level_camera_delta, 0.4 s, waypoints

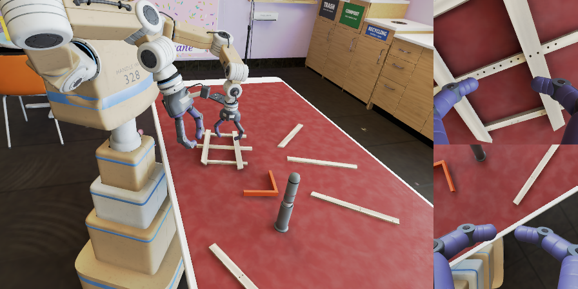R -24 410 617, 41 91 -10, -30 3 -95, 18, tips 0 -18 130, 0 17 131. L 95 698 1105, 1 100 -1, 94 -1 -34, 59, tips 0 36 136, 0 -39 141. Base. Camera 758, 3 56 83, 100 -6 0

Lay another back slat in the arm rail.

R500500500500500500499t500500500i500501500 L420489526501582501538t500524510i500479506 B500500500
